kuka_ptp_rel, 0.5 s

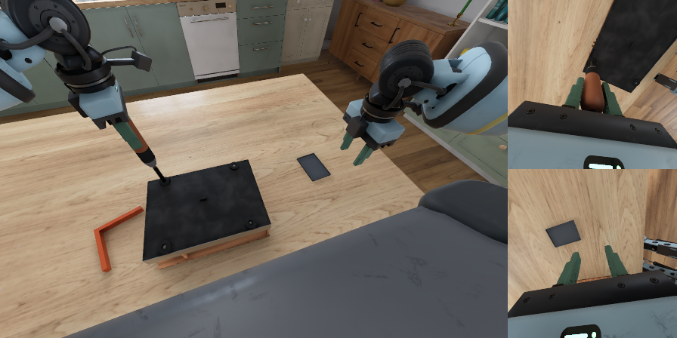R joints 100 75 -68 123 -91 99 -42, 401 -363 202, 0 -2 -100, -100 0 0, 46. L joints 124 28 -86 87 -83 98 -20, 543 132 277, 1 -1 -100, -98 -18 -1, 32. Torso joints 416. Base. Head -18 53. Camera 179 -23 555, 57 -19 -80, -32 -95 0

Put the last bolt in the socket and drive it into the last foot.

L: PTP_REL {A1 -0.15, A2 0.00, A3 -0.06, A4 -0.01, A5 -0.12, A6 -0.13, A7 -0.04}
L: GRIP(0.0)
